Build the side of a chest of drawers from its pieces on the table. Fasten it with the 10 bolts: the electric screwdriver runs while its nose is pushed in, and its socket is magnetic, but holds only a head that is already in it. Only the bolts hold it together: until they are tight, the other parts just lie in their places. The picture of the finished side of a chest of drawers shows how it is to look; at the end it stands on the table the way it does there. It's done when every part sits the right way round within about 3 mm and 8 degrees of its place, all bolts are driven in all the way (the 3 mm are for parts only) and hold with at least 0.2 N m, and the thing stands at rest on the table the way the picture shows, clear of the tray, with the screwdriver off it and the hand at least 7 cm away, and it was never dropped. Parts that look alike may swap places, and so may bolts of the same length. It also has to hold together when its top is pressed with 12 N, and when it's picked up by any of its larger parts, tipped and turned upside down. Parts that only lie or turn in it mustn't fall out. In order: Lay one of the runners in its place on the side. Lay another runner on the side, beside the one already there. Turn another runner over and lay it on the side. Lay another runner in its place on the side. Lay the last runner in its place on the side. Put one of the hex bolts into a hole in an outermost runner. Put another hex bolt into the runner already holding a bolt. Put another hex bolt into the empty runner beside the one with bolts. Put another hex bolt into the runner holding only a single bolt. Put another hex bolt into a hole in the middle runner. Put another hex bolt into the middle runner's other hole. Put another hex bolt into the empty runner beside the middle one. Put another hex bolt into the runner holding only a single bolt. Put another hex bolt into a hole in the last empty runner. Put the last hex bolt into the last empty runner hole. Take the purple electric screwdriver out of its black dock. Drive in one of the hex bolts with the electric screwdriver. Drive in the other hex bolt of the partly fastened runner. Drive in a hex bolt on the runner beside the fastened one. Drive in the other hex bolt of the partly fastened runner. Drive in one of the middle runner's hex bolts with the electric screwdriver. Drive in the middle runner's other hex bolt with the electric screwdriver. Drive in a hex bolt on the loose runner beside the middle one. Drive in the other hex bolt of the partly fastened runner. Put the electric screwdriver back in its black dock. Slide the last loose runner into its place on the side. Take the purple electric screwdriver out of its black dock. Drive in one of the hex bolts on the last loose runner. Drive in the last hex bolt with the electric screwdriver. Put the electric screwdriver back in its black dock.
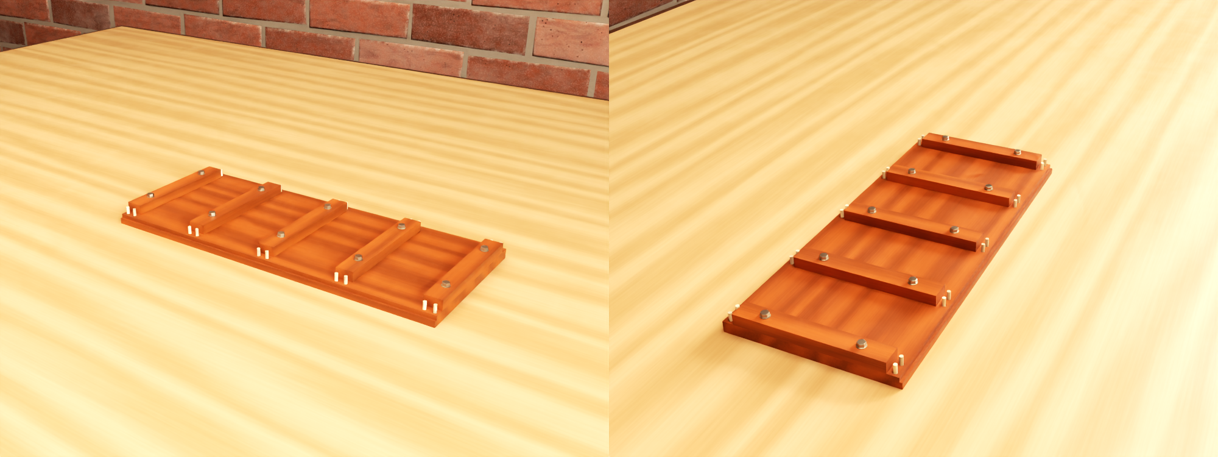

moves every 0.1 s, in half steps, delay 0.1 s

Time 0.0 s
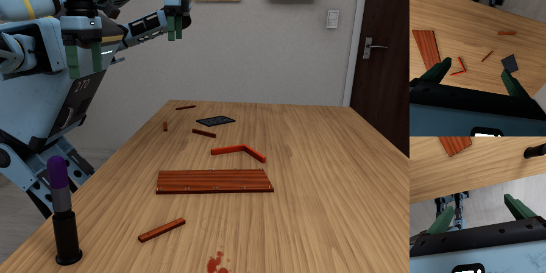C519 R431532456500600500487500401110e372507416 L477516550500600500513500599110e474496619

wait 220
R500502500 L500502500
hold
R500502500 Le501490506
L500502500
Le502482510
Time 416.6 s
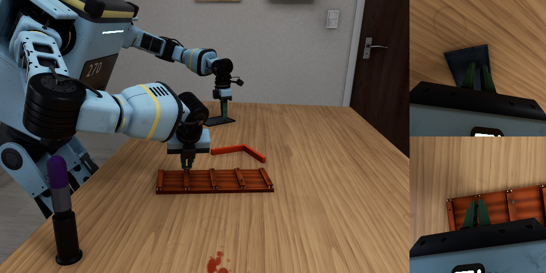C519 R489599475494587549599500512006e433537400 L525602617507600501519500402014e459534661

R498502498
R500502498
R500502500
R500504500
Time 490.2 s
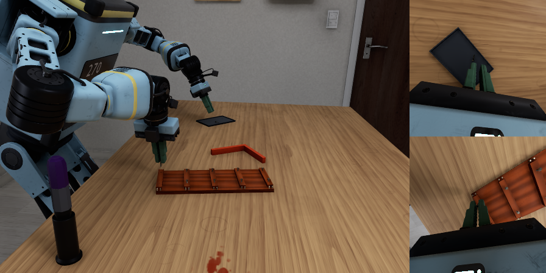C519 R471595475505598520597500474006e429534397 L510595612543588482465498406009e436522675

R502500500 L501520504
L500514498
hold
R500500500 L500500500
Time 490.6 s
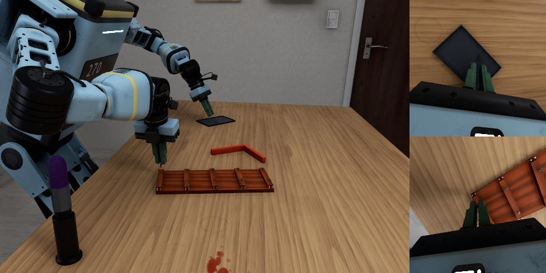C519 R471596474505598520597500474006e429534397 L510599613544588483463500407009e436523674

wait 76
R500502500 L502502500
R500504498 L508504497
R500508498 L517508493500498500500
R497512496 L531512489
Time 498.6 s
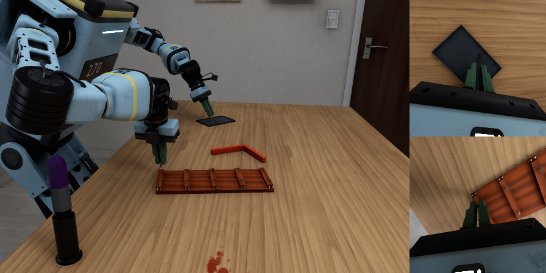C519 R471596474506598520597500474006e429534397 L511599612544588483464500407009e438525674

R498514498 L536514486500498500500e528528483
R500510498 L534514486500498500500
R500506500 L525512492500498500500
R500506500 L510512496500498500500
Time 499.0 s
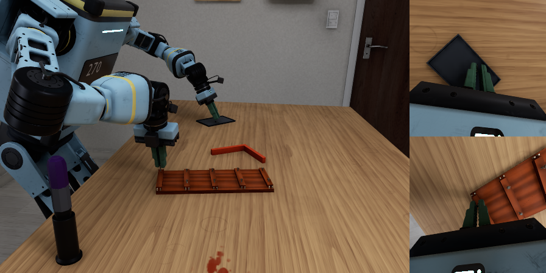C519 R471598474505598520597500474006e428534397 L518602609544588483465500406009e443530670

L504510499
L500512500
R500500500 L500510500
hold
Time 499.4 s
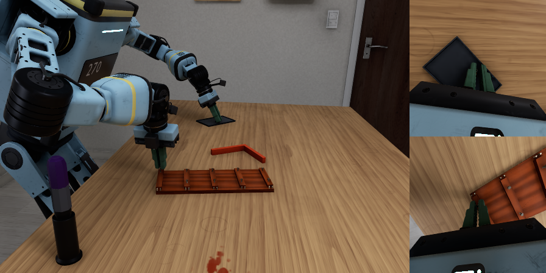C519 R471599474505598520597500474006e428535397 L519605609544588484466500406009e443532670

R500500498 L500502500
R502500498
R504500499
R503500504
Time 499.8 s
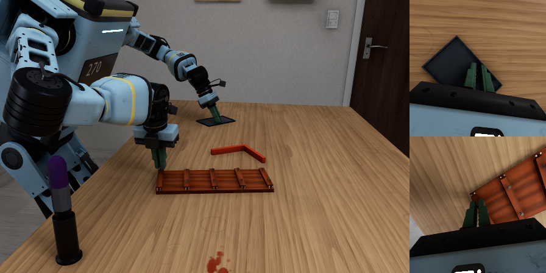C519 R471599474505598520597500474006e428534397 L519605609545588484466500406009e443532670

R500502502
hold
R500502500
R500502500 L500502500500500500491
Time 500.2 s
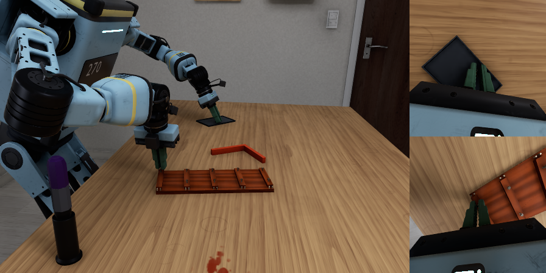C519 R471599474506598520597500474006e428535398 L519605609545588484466500406009e443532670

hold
hold
hold
hold
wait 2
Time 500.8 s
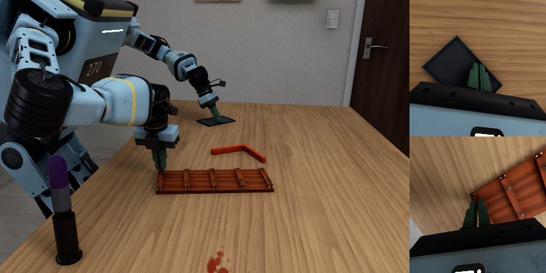C519 R471600474506598520597500474006e428535398 L519605609545588484466500406002e443532670

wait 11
R500504500
R500508500
R500508500
R500506500500500500515
R500504502500500500509
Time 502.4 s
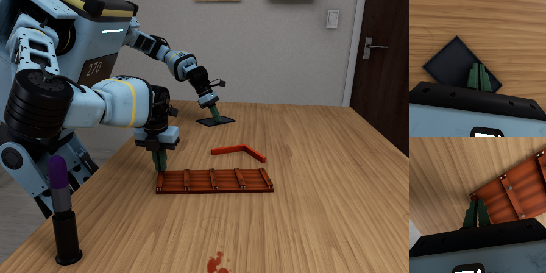C519 R471601474506598520597500474006e428535398 L519605609545588484466500406002e443532670

hold
R500502500
R500500498
R500492500 L500494500
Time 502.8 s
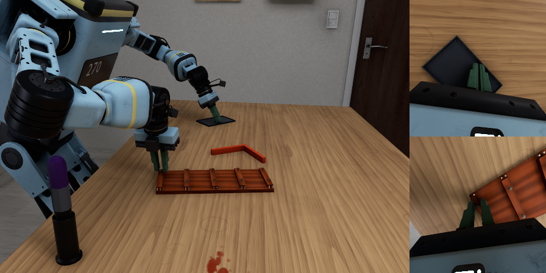C519 R471601474506598520597500474015e428536398 L519605609545588484466500406002e443532670

R500482502 L500484498
R503470506502500500500 L499470492496498503500
R508460511502500498500 L497462482491492506500
R521464525503500493500 L496466456479482510500
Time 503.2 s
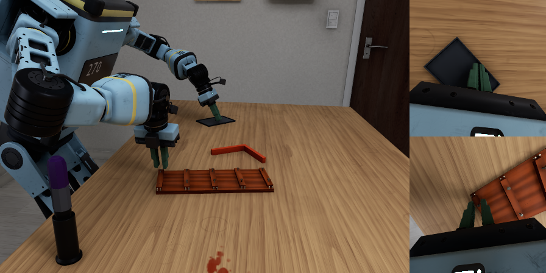C519 R472597475506598521597500474015e429534398 L519600608544588483467498406002e443530670

R532472545506500489500 L495478426469472518500
R542476558508500486500e547510526 L494488404460464525500
R545476563508500486500 L494488392454460528500e539540467
R546476565507500485500 L491488388455458532500
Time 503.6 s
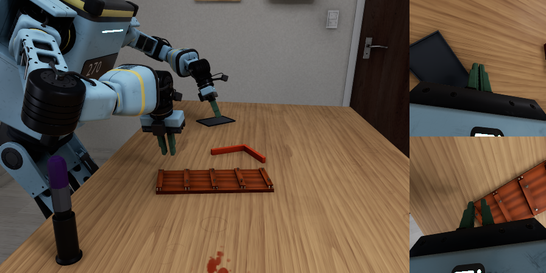C519 R479590485514596525596493474015e438536403 L517596591536588470491471405002e449537665

R546474565507500485500 L491486390455458536500
R545476563507500485500 L491490390458458542500
R546474565507500485500 L494488392461460543500
R546474565507500485500 L494486392463462545500
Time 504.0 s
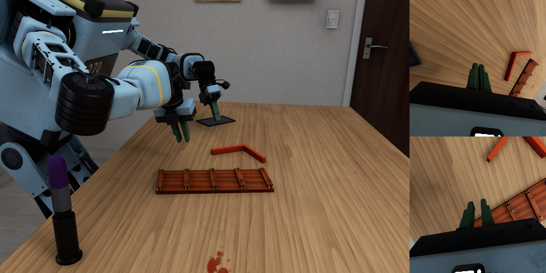C519 R489585498524592530595484473015e448539412 L515593567524584451531446422002e457548654

R545474563509500484500 L492488392465462547500e534544439
R545476563509500482500 L492486392468462548500
R545476563507500483500 L492486392468464552500
R543476560506500485500e536500547 L493488400472468549500
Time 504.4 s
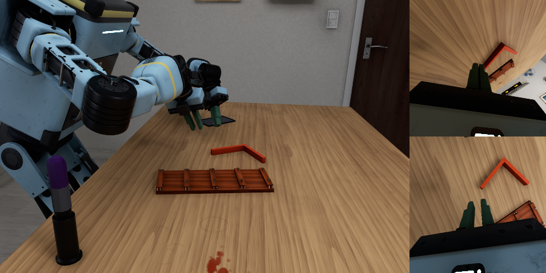C519 R499580512535587535592474472015e457541421 L514590544511576436570448450002e464558640

R538478554506500487500 L493490414477474544500
R529492542505500491500 L496490440485482533500
R521506529503500493500 L499494468493490517500
R515514518 L500498488497496507500
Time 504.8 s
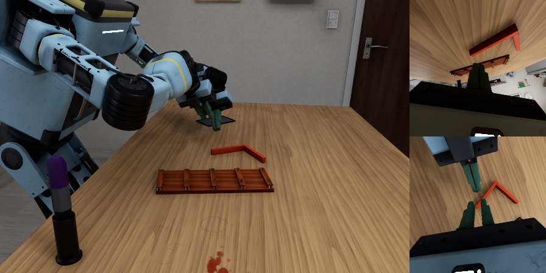C519 R507577523542582538590468471015e462542429 L512588528501568427589466470002e467562630

R510514510
hold
R502502502
hold
